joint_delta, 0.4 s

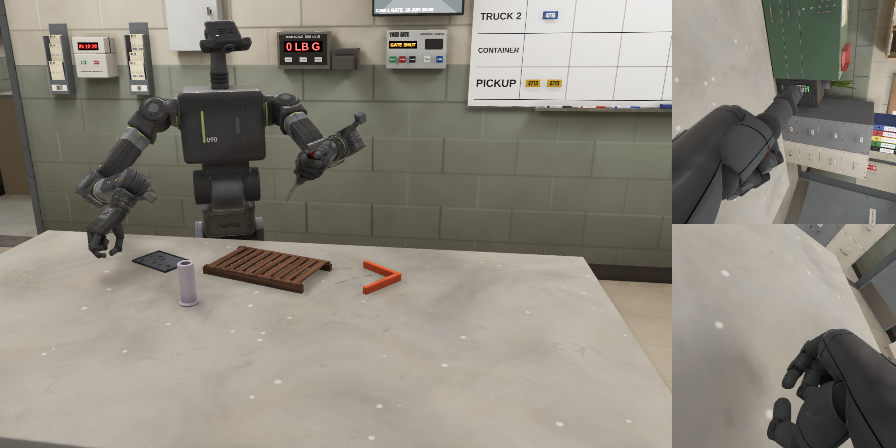R joints 38 38 -34 101 8 -96 72, 541 -343 44, 7 -7 -100, 69 -72 10, 3, tips 17 34 106, 18 60 108, 7 43 74, -10 40 66, -21 39 60. L joints 72 14 -11 45 82 -58 72, 758 143 353, 22 -94 28, -80 -1 60, 0, tips 68 -94 80, 22 -43 74, 5 -37 69, -11 -36 67, -29 -45 74. Torso joints 248. Base. Camera 2115 -24 618, -93 19 -31, 20 98 -1

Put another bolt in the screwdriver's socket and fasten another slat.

R500500500500500500500501t500500500i500500499m500500500r500500500l500500500 L501501498500498499503500t496498500i500499496m500498495r500499497l500499500 B530619435
